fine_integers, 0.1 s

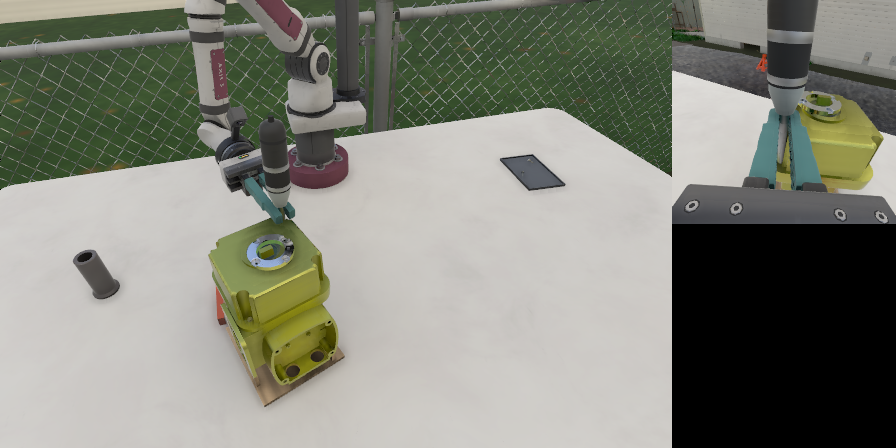R 416 -119 206, 92 37 -14, 37 -93 1, 10. Camera 866 -125 561, -74 15 -65, 22 97 -4
41572,-11874,20631,-21704,-4300,-18804,973

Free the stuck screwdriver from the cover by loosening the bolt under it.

41646,-11792,20732,-20939,-5338,-18001,0
